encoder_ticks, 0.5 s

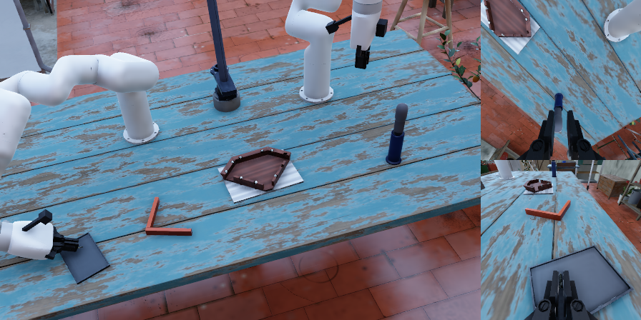R joints -49 62 6 64 34 99 -142, 531 -584 39, 2 86 -51, 100 -2 0, 6. L joints 53 -40 -37 125 -23 89 73, 390 328 338, 0 0 -100, -76 65 0, 17. Camera 1536 -289 1113, -73 15 -67, 27 96 -7
1487,2757,2119,2780,2436,3171,429,6,2656,1598,1631,3469,1791,3055,2882,17

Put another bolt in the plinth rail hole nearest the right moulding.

1551,2498,2110,3122,2457,2984,461,0,2656,1598,1631,3469,1791,3055,2882,17
